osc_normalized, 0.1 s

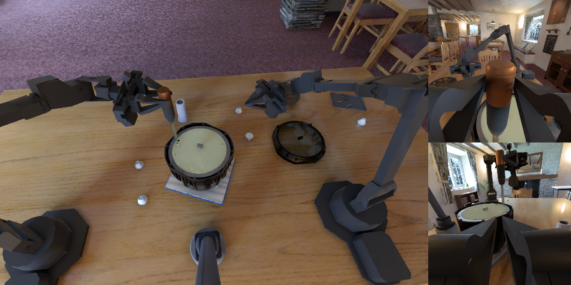R 384 -172 203, -35 94 -3, 94 35 -1, 7. L 303 72 323, -18 -98 -9, -98 18 -2, 31. Head -6 54. Camera -87 -8 659, 58 -6 -81, -11 -99 0

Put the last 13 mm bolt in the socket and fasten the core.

[0.000, 0.000, 0.000, 0.000, 0.000, 0.000, 0.79, 0.001, -0.002, 0.025, 0.000, 0.000, 0.000, 0.22, 0.000, 0.000]
